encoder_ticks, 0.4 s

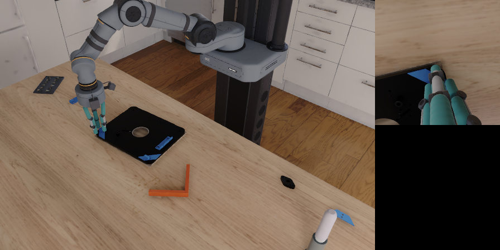R joints 9 13 58 80 -14 50 -71, 623 -189 799, -2 -1 -100, 60 -80 -1, 24. Torso joints 744. Base. Camera 1124 755 1651, -56 -52 -64, -68 74 0
2149,2194,2705,2963,1892,2612,1239,24,744,0,0,2048

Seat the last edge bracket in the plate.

2110,2206,2632,3045,1897,2601,1310,34,744,0,0,2048
